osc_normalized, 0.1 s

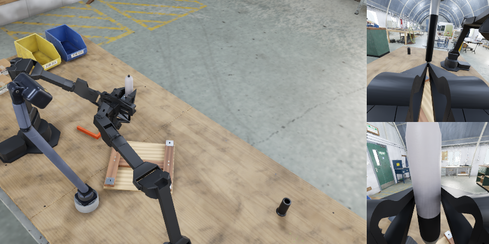R 297 44 441, 97 23 2, 23 -97 1, 32. L 280 49 276, 9 -99 -12, -99 -9 4, 2. Camera -453 -778 1339, 59 43 -69, 66 -74 10

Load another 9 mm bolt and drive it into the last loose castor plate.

[0.000, -0.001, 0.000, 0.000, -0.001, 0.019, 0.36, 0.004, 0.001, 0.003, 0.051, -0.013, -0.021, 1.00]
